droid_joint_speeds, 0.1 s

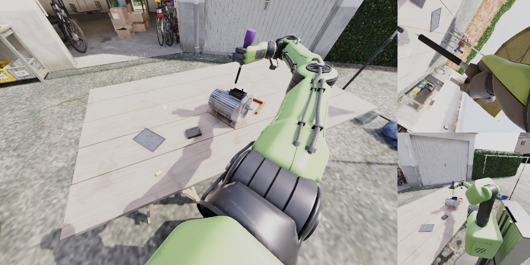R joints -6 93 35 91 0, 432 -657 333, 100 -2 -9, 1 100 -6, 0, tips 19 61 119, 15 66 125, 6 41 74, -9 35 65. Torso joints 576. Base. Head -48 50. Camera 102 -58 567, 43 -48 -77, -74 -67 0

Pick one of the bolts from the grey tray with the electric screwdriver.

[-0.11, -0.11, 0.06, -0.06, -0.17, 1.00, 0.000, 0.000, 0.000, 0.000, 0.000, 0.000, 0.000, 0.000, 0.000, 0.000, 0.000, 0.000, 0.000, 0.000, 0.000, 0.00, 0.00, 0.00]
